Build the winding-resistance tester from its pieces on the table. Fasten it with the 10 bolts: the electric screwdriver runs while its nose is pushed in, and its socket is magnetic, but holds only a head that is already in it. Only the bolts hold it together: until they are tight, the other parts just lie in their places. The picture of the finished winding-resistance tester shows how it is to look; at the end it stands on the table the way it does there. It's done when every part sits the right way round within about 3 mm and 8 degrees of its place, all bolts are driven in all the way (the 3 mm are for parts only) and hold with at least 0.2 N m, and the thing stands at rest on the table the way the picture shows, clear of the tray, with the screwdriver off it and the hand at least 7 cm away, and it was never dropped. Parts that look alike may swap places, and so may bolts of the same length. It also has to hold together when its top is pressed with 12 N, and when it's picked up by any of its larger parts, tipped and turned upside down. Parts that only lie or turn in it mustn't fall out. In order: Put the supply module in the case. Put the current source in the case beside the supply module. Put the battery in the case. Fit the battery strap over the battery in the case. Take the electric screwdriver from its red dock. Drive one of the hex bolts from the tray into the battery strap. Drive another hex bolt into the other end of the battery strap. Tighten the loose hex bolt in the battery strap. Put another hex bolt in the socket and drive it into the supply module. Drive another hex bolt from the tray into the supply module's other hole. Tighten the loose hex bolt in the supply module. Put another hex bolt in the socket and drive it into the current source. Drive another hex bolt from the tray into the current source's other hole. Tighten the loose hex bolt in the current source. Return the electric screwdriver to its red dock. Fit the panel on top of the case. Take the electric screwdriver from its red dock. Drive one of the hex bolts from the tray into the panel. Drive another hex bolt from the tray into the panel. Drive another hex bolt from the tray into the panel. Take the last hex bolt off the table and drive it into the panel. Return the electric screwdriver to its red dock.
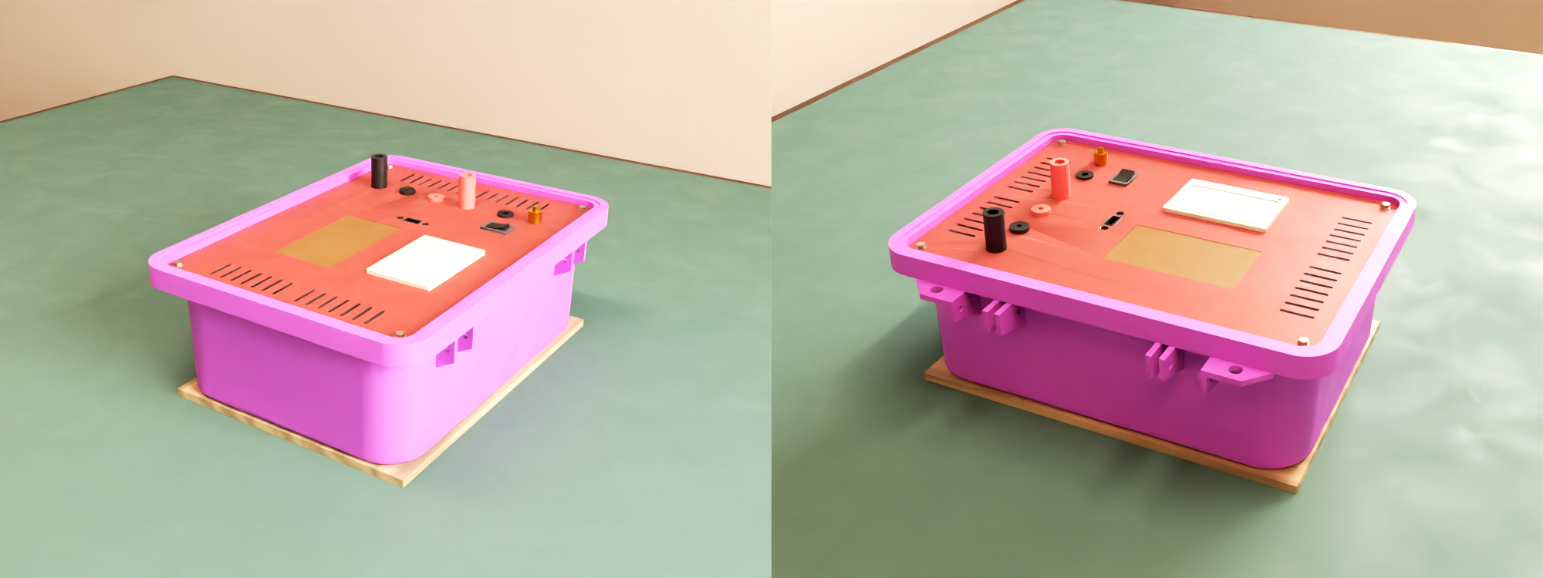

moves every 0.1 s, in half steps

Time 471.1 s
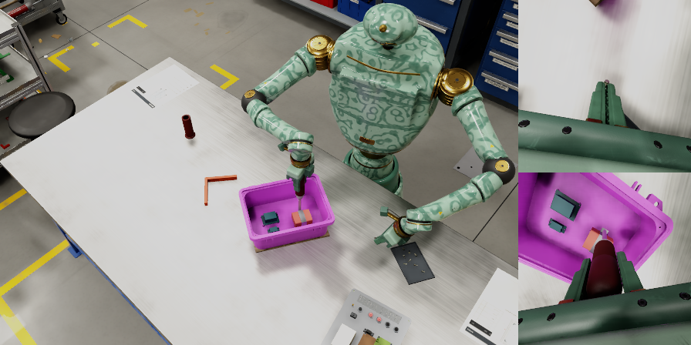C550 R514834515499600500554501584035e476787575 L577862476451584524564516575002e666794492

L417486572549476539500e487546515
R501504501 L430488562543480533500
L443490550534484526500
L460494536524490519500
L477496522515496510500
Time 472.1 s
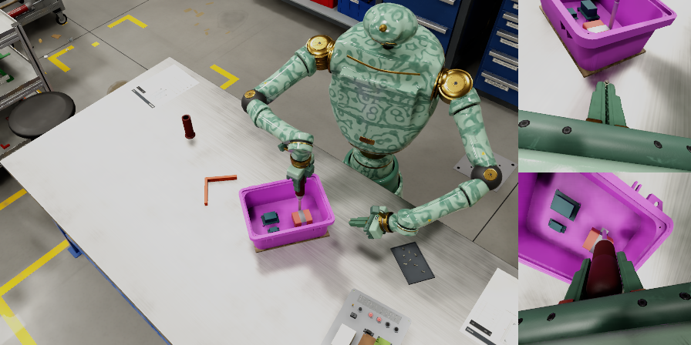C550 R514834515499600500554501584035e476787575 L559859492425553539547500588002e663806497

hold
hold
hold
hold
hold
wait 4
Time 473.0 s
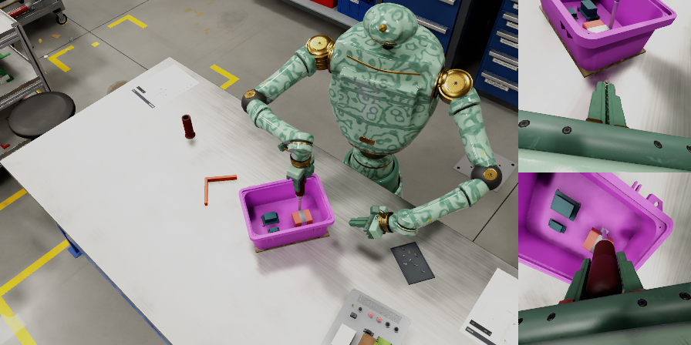C550 R514834515499600500554501584035e476787575 L559859492425553539547500588002e663806496

hold
hold
hold
hold
hold
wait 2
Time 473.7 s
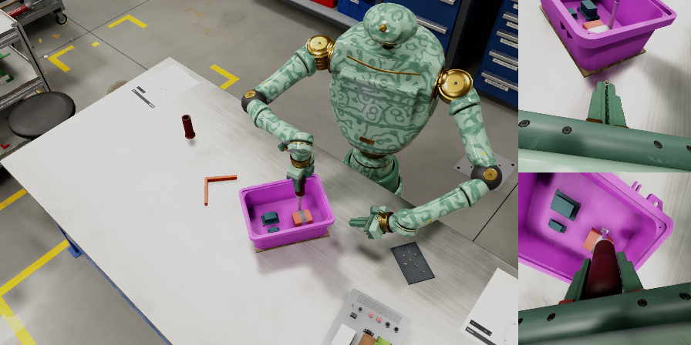C550 R514834515499600500554501584035e476787575 L559859492425553539547500588002e663806496

hold
hold
hold
hold
hold
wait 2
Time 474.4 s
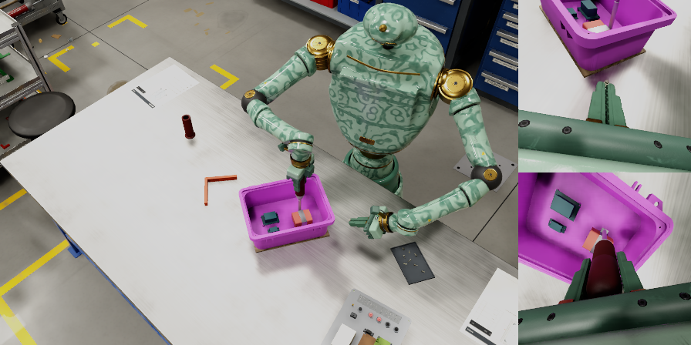C550 R514834515499600500554501584035e476787575 L559859492425553539547500588002e663806496

hold
hold
hold
hold
hold
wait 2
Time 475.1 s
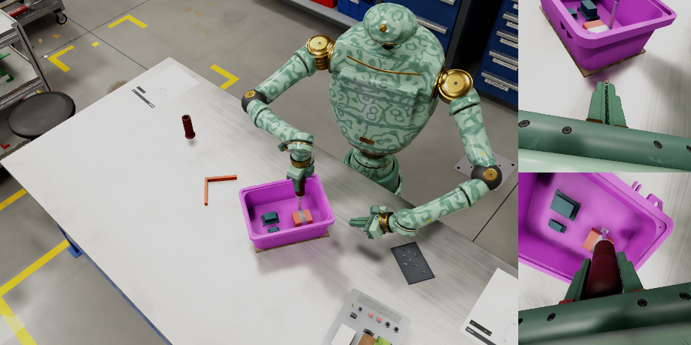C550 R514834515499600500554501584035e476787575 L559859492425553539547500588002e663806496

hold
hold
hold
hold
hold
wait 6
